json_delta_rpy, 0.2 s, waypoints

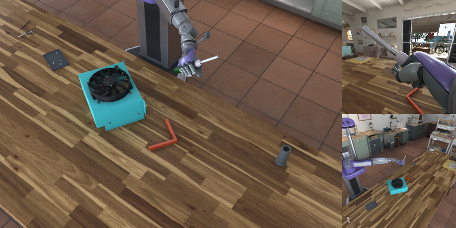R 565 766 274, 26 71 -65, 92 2 39, 0, tips 36 64 103, 19 32 75, 5 29 74, -8 26 69, -19 29 64. Base. Camera 1497 1298 1344, -52 -37 -77, -59 81 0

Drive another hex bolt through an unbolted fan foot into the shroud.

{"arm": {"position": {"x": -11.2, "y": 1.8, "z": 0.4}, "rotation": {"roll": 11.7, "pitch": 21.7, "yaw": -7.3}, "thumb": {"thumb_x": -0.8, "thumb_y": 0.9, "thumb_z": -0.3}, "index": {"index_x": 0.2, "index_y": -0.6, "index_z": -1.4}, "middle": {"middle_x": 0.0, "middle_y": 0.0, "middle_z": 0.1}, "ring": {"ring_x": -0.4, "ring_y": -0.1, "ring_z": -0.7}, "little": {"little_x": 1.2, "little_y": 0.9, "little_z": -7.2}}, "base": {"forward": 0.0, "left": 0.3, "turn_left": 0.0}}
